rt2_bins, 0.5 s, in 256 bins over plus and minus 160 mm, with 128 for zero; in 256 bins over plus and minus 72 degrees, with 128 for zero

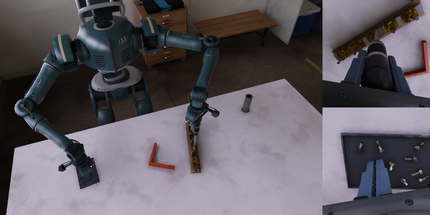R 486 -259 15, 0 0 -100, -94 -35 0, 3. L 496 298 188, -2 -1 -100, 50 -86 0, 33. Base. Camera 1198 -37 1123, -67 17 -72, 29 96 -5

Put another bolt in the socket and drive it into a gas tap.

0 126 133 146 130 128 127 255 128 127 149 128 128 128 255 128 128 128
